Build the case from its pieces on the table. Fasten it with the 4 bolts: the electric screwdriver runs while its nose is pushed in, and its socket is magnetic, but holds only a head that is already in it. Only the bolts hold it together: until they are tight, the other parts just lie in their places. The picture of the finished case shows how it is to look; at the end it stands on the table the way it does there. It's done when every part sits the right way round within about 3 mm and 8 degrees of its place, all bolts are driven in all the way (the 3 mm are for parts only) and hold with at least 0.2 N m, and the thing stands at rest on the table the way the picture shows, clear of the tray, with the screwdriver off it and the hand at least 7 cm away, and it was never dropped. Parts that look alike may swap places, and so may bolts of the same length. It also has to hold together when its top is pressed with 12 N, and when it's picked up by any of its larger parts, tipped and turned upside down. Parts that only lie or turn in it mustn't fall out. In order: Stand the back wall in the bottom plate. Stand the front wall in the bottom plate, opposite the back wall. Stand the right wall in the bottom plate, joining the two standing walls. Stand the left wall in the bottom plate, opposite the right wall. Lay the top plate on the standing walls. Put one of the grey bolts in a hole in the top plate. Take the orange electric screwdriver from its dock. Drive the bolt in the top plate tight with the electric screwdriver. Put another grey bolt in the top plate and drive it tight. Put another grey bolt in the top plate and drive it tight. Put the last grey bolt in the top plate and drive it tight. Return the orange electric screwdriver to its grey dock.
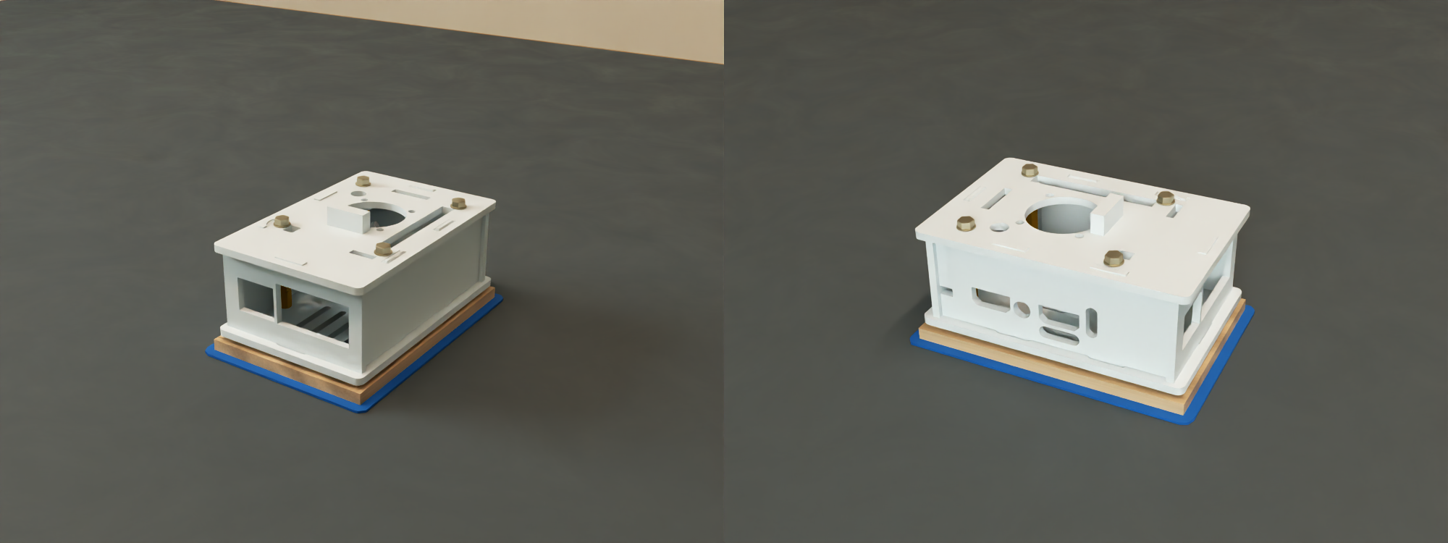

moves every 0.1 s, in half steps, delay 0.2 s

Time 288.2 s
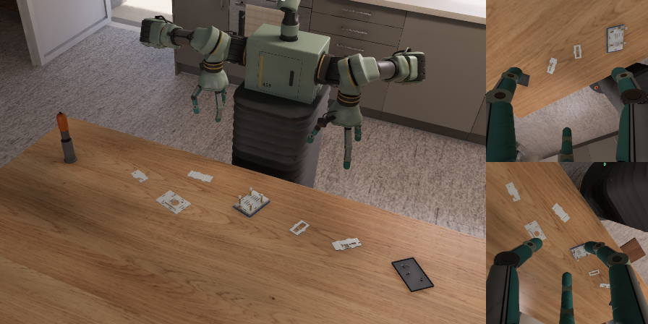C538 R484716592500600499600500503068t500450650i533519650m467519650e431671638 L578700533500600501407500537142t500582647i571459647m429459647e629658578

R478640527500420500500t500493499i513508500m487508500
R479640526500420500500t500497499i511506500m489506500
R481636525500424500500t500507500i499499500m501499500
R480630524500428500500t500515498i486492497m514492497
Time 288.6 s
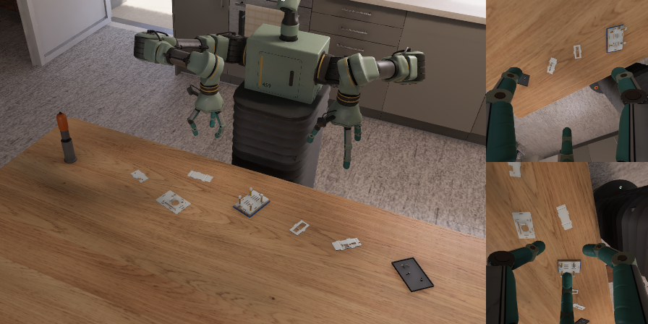C538 R481738595500600500590500543074t500450647i537521646m463521646e425683640 L577700533500600500407500537142t500582647i571459647m429459647e629658578

R483610521499438498500t500519497i478487492m522487492
R486588519499450498500t500523494i474485487m526485487
R493562515500464500500t500512497i486492492m514492492
R498542511500476500500t500510491i490495488m509495488
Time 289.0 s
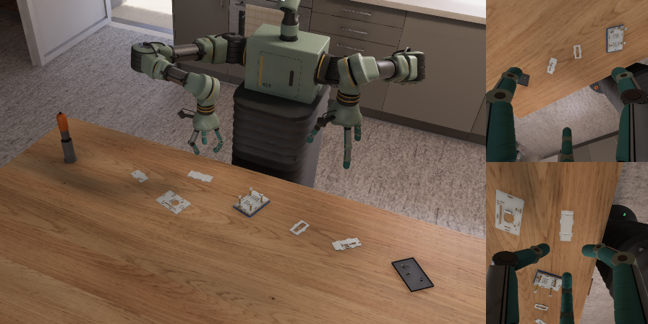C538 R478757598500600500569500573039t500468644i522512641m478513641e422693642 L577700533500600500407500537142t500582647i571459647m429459647e629658578

R500524507500486500500t500488495i518510501m482510501
Rt500485499i521512505m479512505
hold
Rt500494500
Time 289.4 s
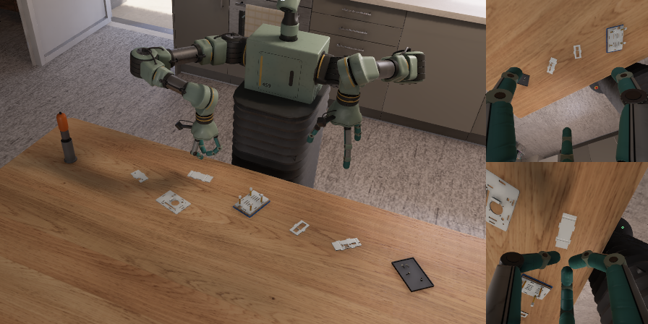C538 R477764600501600500558500581028t500474637i517510633m482510633e421696642 L577700533500600500407500537142t500582647i571459647m429459647e629658578

R499498503
Rt500500499
hold
hold
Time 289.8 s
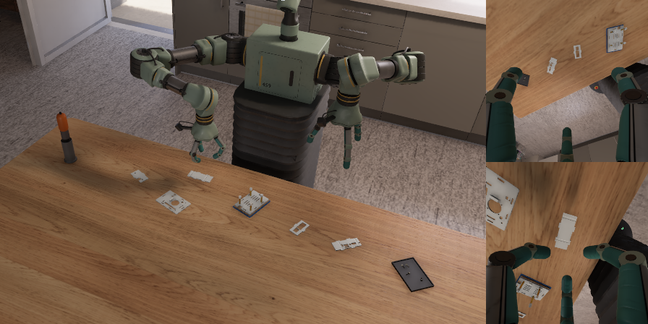C538 R477764600501600500558500582056t500464638i531518638m469518638e421696642 L577700533500600500407500537142t500582647i571459647m429459647e629658578

Rt500499501
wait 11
R499502503500498500500
R496512505498490501500
R492528506498480501500
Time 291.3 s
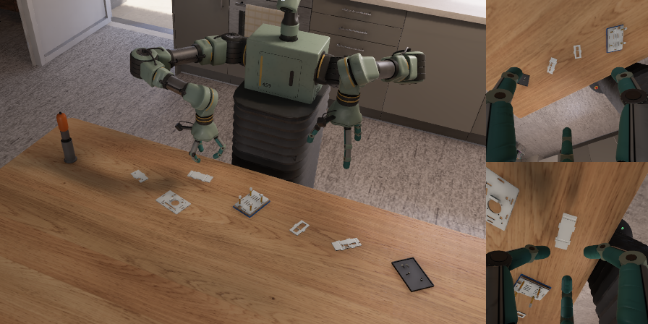C538 R477764600501600500558500582057t500463639i531518638m468518638e421696642 L577700533500600500407500537142t500582647i571459647m429459647e629658578

R486546507500468500500
R481558508500460500500
R481560508500460500500
R484554509500464500500
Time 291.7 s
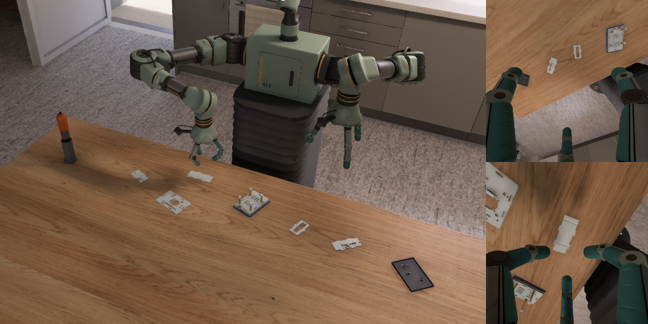C538 R476770600500600500546500589057t500463639i532518638m468518638e421699643 L577700533500600500407500537142t500582647i571459647m429459647e629658578

R488540508500474500500
R493526507500482500500
hold
R498506504
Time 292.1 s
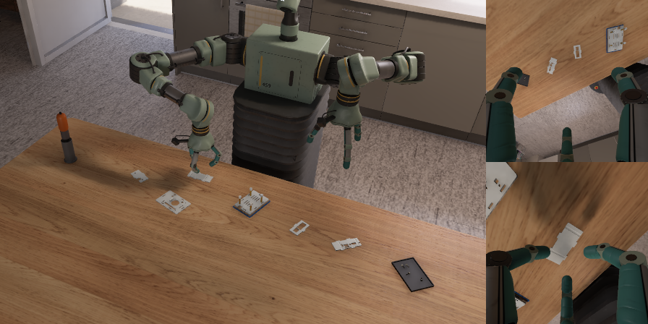C538 R473778601500600500531500595057t500463639i532518638m468518638e420702644 L577700533500600500407500537142t500582647i571459647m429459647e629658578

hold
hold
hold
hold
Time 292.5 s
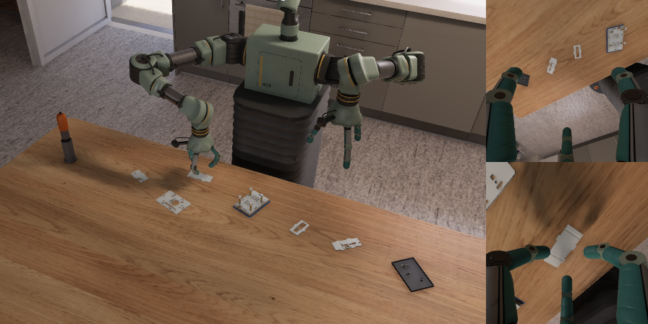C538 R473779601500600500529500596057t500463639i532518638m468518638e420703644 L577700533500600500407500537142t500582647i571459647m429459647e629658578

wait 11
R501502502
R501514502
R501526502
R501532502
R499532503
R499528503497500499500
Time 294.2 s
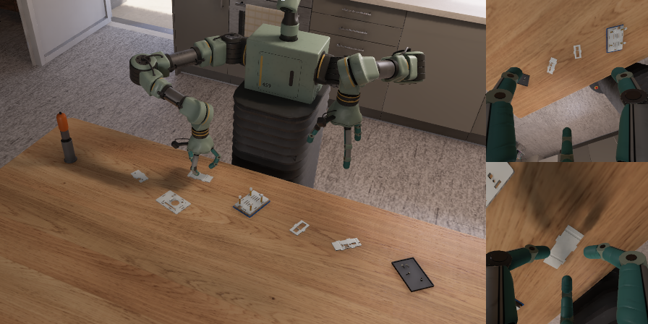C538 R473780601500600500530500596057t500463639i532518638m468518638e420704644 L577700533500600500407500537142t500582647i571459647m429459647e629658578

R501524502t500501499i500500499m500500499
R501520502
R501518502t500502497i499500499m501500499
R501512502t500503499i497498499m504498499
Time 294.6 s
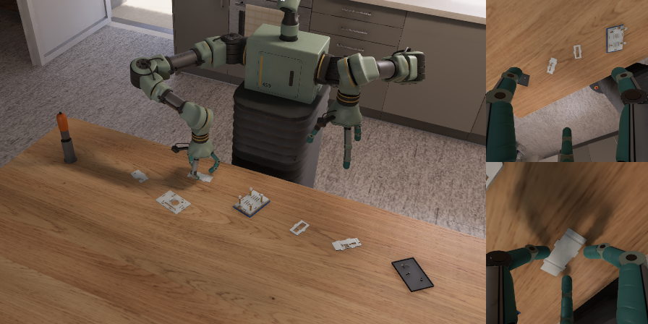C538 R473786601501600499530500596056t500464638i531518638m468518638e420708644 L577700533500600500407500537142t500582647i571459647m429459647e629658578

R501510502t500505498i494496498m507496498
R501510502t500505499i492496498m507496498
R501512502i493496498m506497498
Rt500501499i496498499m502499499
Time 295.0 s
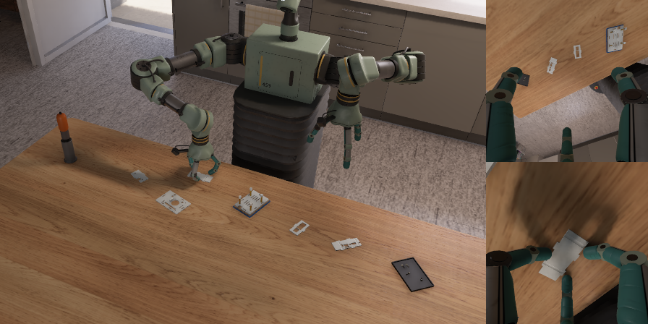C538 R473787601500600499530501595049t500468636i529517636m473516636e420709644 L577700533500600500407500537142t500582647i571459647m429459647e629658578

Ri499499499
Rt500502497i497498496m502498496
Rt500505496i495497496m504497496
hold
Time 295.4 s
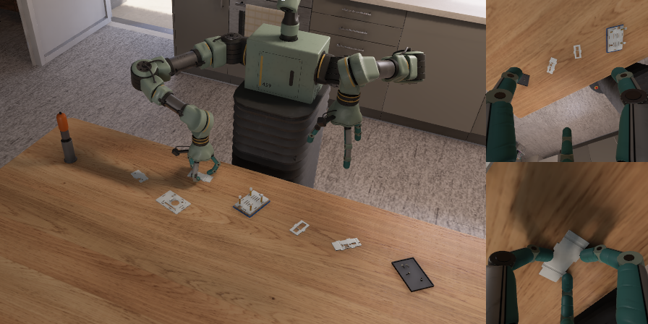C538 R473788601500600499530501596044t500469635i526515634m475515635e420709644 L578700533500600500407500537142t500582647i571459647m429459647e629658578

hold
R501496504
R501488504
R502476503
R501462502t500505498m503497498
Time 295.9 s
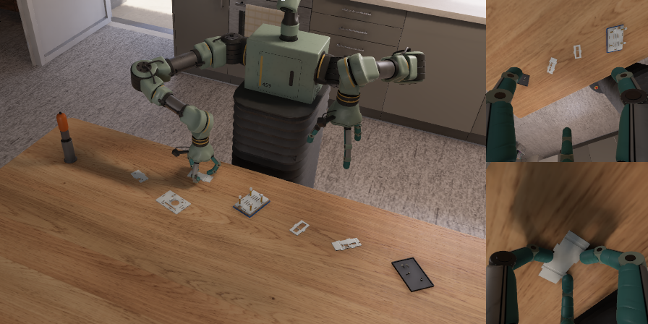C538 R473789601500600499530501596042t500469633i524515632m476515632e420709644 L577700533500600500407500537142t500582647i571459647m429459647e629658578

R501452502t500506498i496496498m504496498
R501446502i495496497m505496497
R500450500
R499460503t500507497
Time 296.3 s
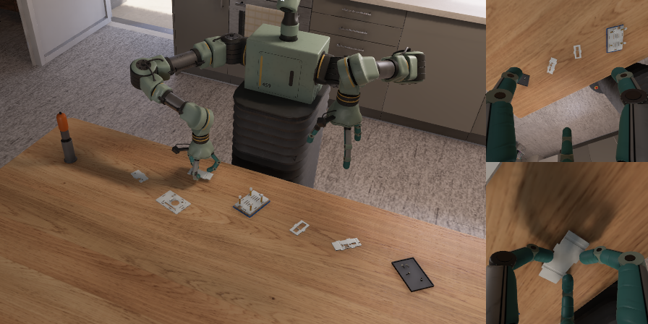C538 R474784601500600499530501596042t500469633i524515632m476515632e420706644 L577700533500600500407500537142t500582647i571459647m429459647e629658578

R499474503i496496498m503496498
hold
hold
hold
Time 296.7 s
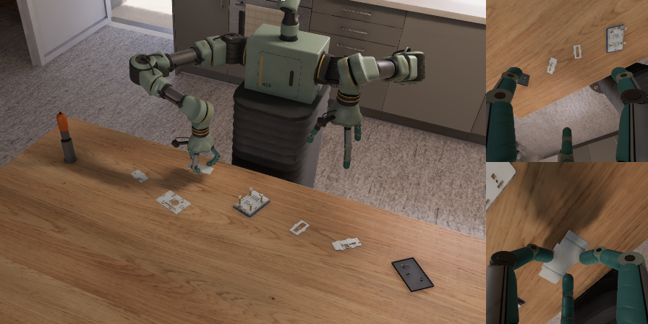C538 R473778601500600499530501595041t500469633i523515632m477515632e419703644 L577700533500600500407500537142t500582647i571459647m429459647e629658578

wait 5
R501494502 L497500507t500498501i498501501m502501501
R504482499 L489506515501500502500t500494502i493504503m507504503
R509464499 L475514527503500505500t500488503i485509505m515509505
R516440499500502500500 L458526541504500509500t500481505i474515506m526515506
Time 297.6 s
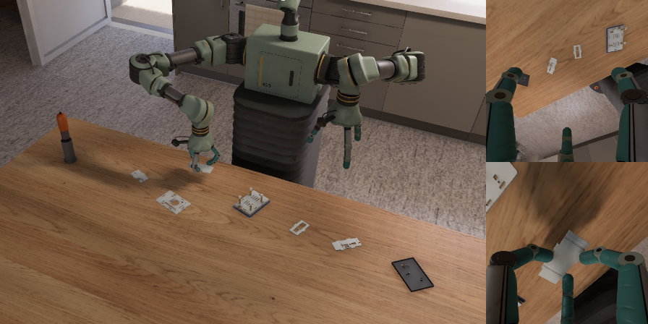C538 R473778601500600499530501596041t500469633i523515632m477515632e420702644 L577700533500600500407500537142t500581647i570459647m430459647e629658578

R523424499499508496500i497495498 L440536553506500513500t500483503i476514504m524514504
R529414497498520489500 L424544569509500516500t500481501i474515500m526515500
R534418496495532482500m502495499e495474511 L412548577510500518500t500491500i488507499m512507499
R535432495494546473500t500507496 L407552583511500519500t500488498i486508496m514508496
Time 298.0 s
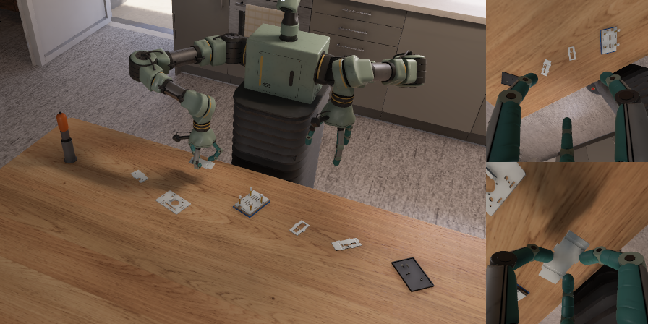C538 R475771601501600499530501595041t500469633i523515632m477515632e420699644 L572703538497600502407496537100t500563652i548472653m452472653e630661577

R535448495493558466500 L405554587511502519500i492504496m508504496
R535466495497572456500 L403556588511502519500t500497497i501499497m499499497
R537478494501580448500 L403558588511502519500t500501497i510494497m490494497
R537488494505586443500 L403558588512500521500t500503497i514492498m486492498
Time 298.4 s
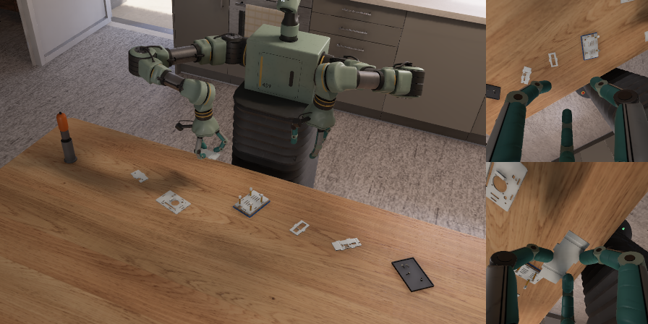C538 R482759600514599494553498585041t500469633i524515632m477515632e418698647 L557713551487599508408485537060t500547650i529483649m471483649e628670572

R537492494510586437500 L401556589512500521500t500495498i505498498m495498498
R538494496516586435500 L401556589512500521500t500495499i500500499m500500499
R538494496521584432500 L402556587512500521500t500494500i496503500m504503500
R538494496527580430500 L401558585512500521500t500495500i496502500m504502500
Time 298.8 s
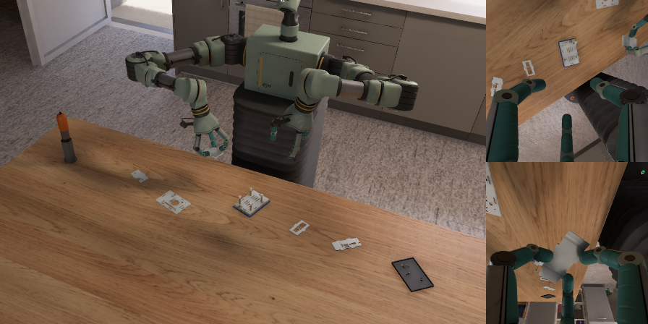C538 R488757598538591485580476555041t500469633i524515632m477515632e414710656 L541722564477596513411474537076t500547647i540477647m460477647e622679567

R537496494532576430500e494574555 L402560584512500521500t500489500i491505500m509505500
R537496494535570430500m501495499 L405562587512500521500t500498500i497501500m503501500
R533498495535562435500 L409560587509500520500t500492499i490506498m510506498
R528500495532548444500i497495499 L413556582509500520500t500484495i480512493m520512493
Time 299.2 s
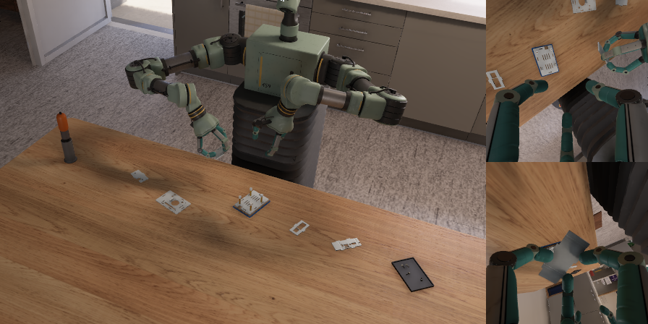C538 R494756597560576476580441514041t500469633i523515632m477515632e412721664 L526731576468593519414463535060t500538647i534481647m467481647e613688563

R522500497526536456500 L423548572509500516500t500483495i480512493m520512493
R517498496517524469500 L437538557507502514500t500479492i475514488m525514488
R512496499511514480500 L454526543505502511500t500487496i486508494m514508494
R507496500507508488500 L470516530t500487496i487508494m513508494
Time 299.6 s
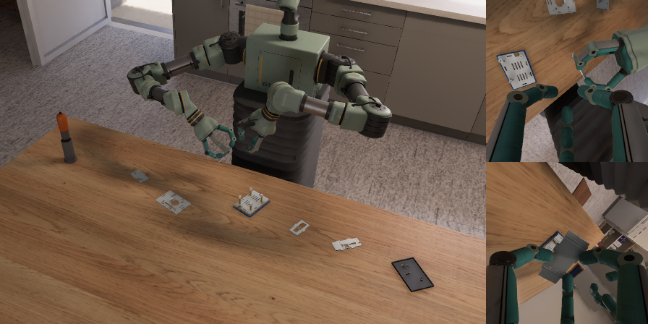C538 R499756596573561470559421485041t500469633i523515632m477515632e413729669 L512739588459588523418454533022t500522642i515491641m485492641e604697561

L483510521502500506500t500491498i492505497m509505497
Lt500495500i493503499m507503499
Rt500508496i498495498 Lt500513507i514490509m486490509
L501498502
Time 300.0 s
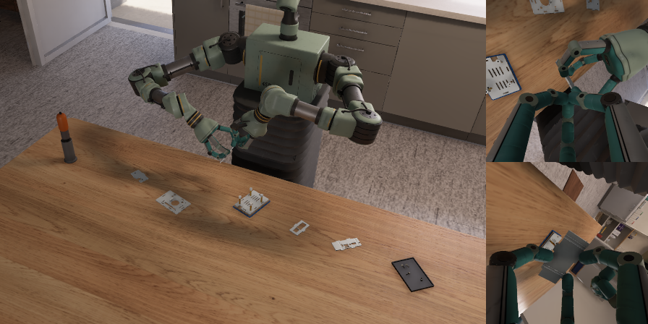C538 R500756595576557469553418479041t500469633i523515632m477515632e413730670 L507742593456586525420450533000t500510640i506498638m494498638e600700560

Rm500495499
hold
hold
hold
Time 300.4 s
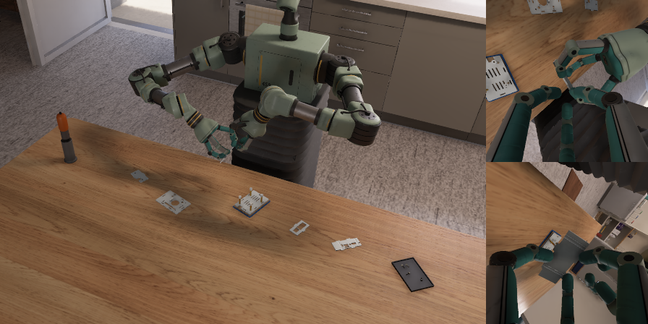C538 R500756595576557469553418479041t500469633i523515632m477515632e413730670 L507743593456586525420449532026t500522646i518490646m482490646e600700560

hold
L501500502
L496508505
L490520507501500502500
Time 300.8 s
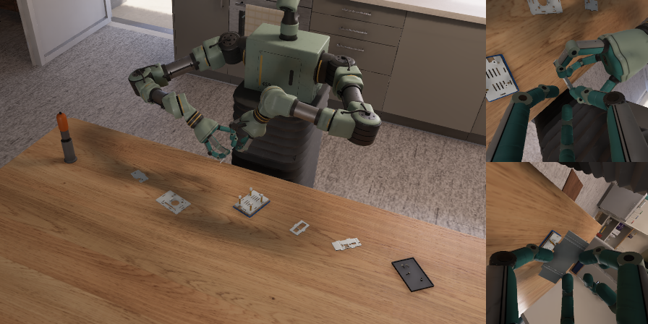C538 R500756595576557469553418479041t500469633i523515632m477514632e413730670 L507743593456586525420449532029t500523646i520489646m480489646e600700560

L485534510
L481542511502502503500
L482542512
L483538511
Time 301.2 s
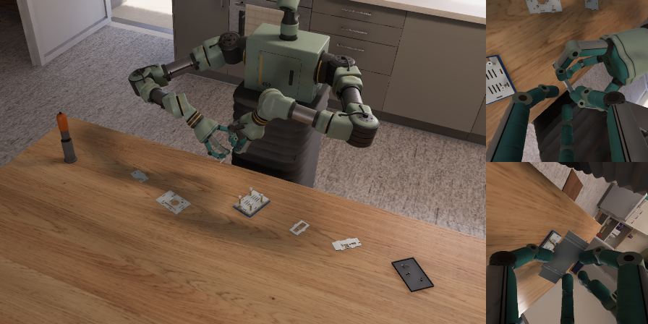C538 R500756595576557469553418479041t500469633i523515632m477514632e413730670 L505747594455586526420449532029t500523646i520489646m480489646e598703560

L486530512
L488526511
L490520510
L491516508
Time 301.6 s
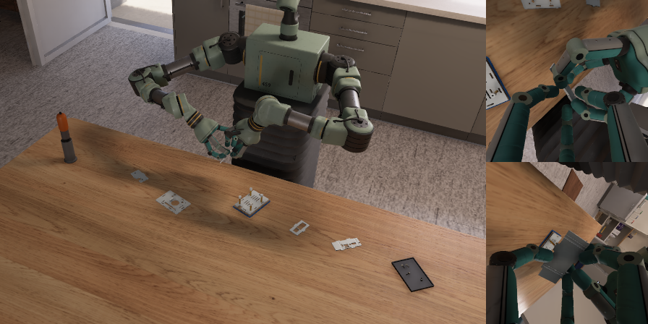C538 R500756595576557469553418479041t500469633i523515632m477514632e413730670 L502752596455585526421448532029t500523646i520489646m480489646e596707560

hold
Ri499495498
hold
hold
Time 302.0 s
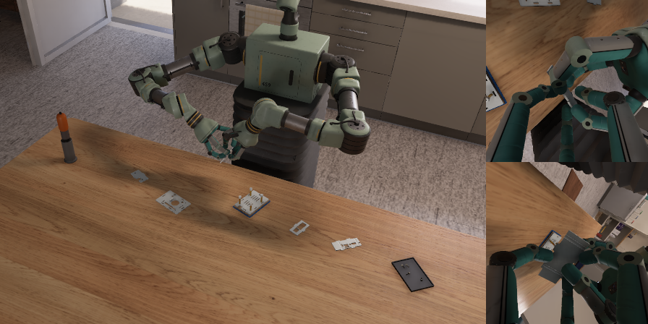C538 R500756595576557469553418479041t500469633i523515632m477514632e413730670 L501755597455585526421448532029t500523646i520489646m480489646e594709561

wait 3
Lt500495500i496502500m504502500
hold
Lt500495500i496502500m504502500
Lt500495500i496502500m504502500
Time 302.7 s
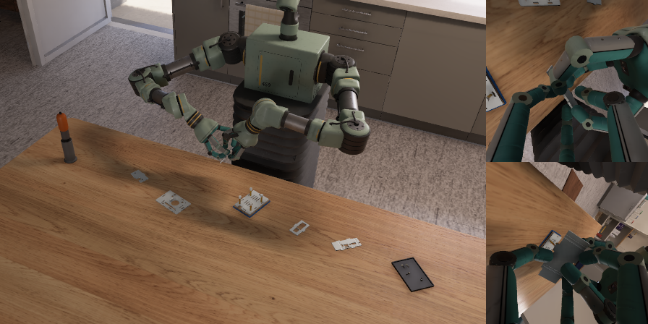C538 R500756595576557469553418479041t500469633i523515632m477514632e413730670 L501755597455585526421448532026t500520646i518489646m482489646e594709561

Lt500495500i496502500m504502500
Lt500495500i496502500m504502500
Lt500495500i496503500m504503500
Lt500495500i496503500m504503500
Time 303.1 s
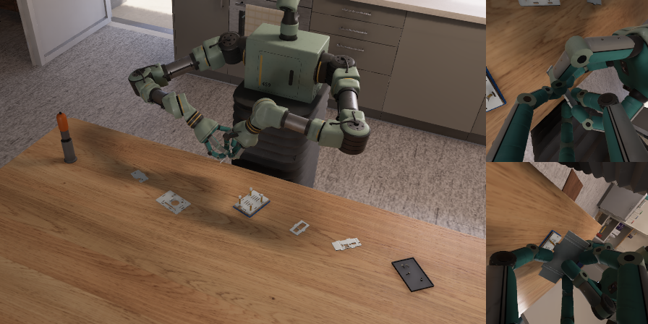C538 R500756595576557469553418479041t500469633i523515632m477514632e413730670 L501755597455585526421448532015t500514646i514492646m486492647e594709561

Lt500495500i496503500m504503500
Ri499495499 Lt500499500i495503500m500501500
Lt500501500i495503500
Li494504499
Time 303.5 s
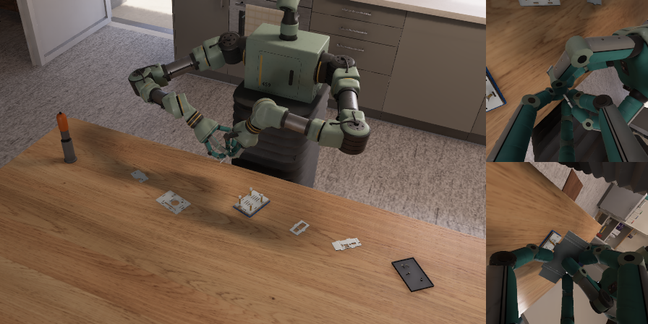C538 R500756595576557469553418479041t500469633i523515632m477514632e413730670 L501755597455585526421448532007t500510647i510494647m490494647e594709561

Lt500496498i496503497m504503498
Lt500490495i490507492m512507493
Lt500485492i484511488m518510489
Lt500484491i483512487m517511488
